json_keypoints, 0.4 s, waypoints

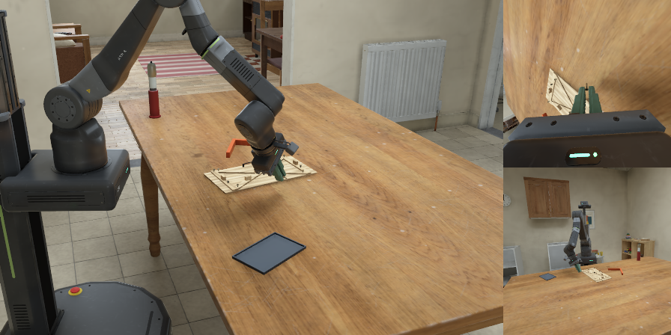R 618 -67 821, 35 43 -83, -44 -71 -55, 6. Base. Camera 490 -1420 1420, 3 92 -39, 100 -3 0
{"arm": {"points": [575.6, -118.3, 920.9, 623.3, -57.8, 828.0, 611.9, -76.5, 813.7]}, "base": [0.0, 0.0, 0.000]}

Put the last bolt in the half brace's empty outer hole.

{"arm": {"points": [573.4, -63.2, 913.6, 631.0, 2.7, 831.0, 616.7, -3.7, 818.3]}, "base": [0.1, -0.1, 0.000]}
